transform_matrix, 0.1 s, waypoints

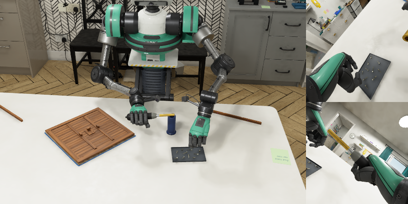R 635 12 104, 72 14 -68, 66 16 74, 0, tips 36 65 102, 20 36 70, 5 35 71, -9 29 68, -21 29 69. L 669 237 62, 0 0 -100, -93 36 0, 3, tips 18 -34 106, 18 -60 108, 6 -43 74, -10 -40 66, -21 -40 59. Base. Camera 1854 163 1027, -84 -8 -53, -9 100 0
right matrix: -0.210 0.659 0.722 0.635 0.977 0.158 0.140 0.012 -0.021 0.735 -0.677 0.104; gripper: 0.000; thumb: 0.036 0.065 0.102; index: 0.020 0.036 0.070; middle: 0.005 0.035 0.071; ring: -0.009 0.029 0.068; little: -0.021 0.029 0.069
left matrix: -0.356 -0.934 -0.004 0.669 -0.934 0.356 -0.001 0.237 0.002 0.004 -1.000 0.062; gripper: 0.003; thumb: 0.018 -0.034 0.106; index: 0.018 -0.060 0.108; middle: 0.006 -0.043 0.074; ring: -0.010 -0.040 0.066; little: -0.021 -0.040 0.059
base: 0.000 0.000 0.000

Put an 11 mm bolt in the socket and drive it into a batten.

right matrix: -0.235 0.781 0.578 0.655 0.966 0.120 0.230 -0.011 0.110 0.612 -0.783 0.062; thumb: 0.033 0.075 0.096; index: 0.019 0.043 0.055; middle: 0.005 0.041 0.051; ring: -0.010 0.039 0.048; little: -0.021 0.041 0.044
left matrix: -0.353 -0.936 -0.005 0.669 -0.936 0.353 -0.008 0.238 0.010 0.002 -1.000 0.063; thumb: 0.018 -0.034 0.107; index: 0.018 -0.059 0.108; middle: 0.006 -0.044 0.074
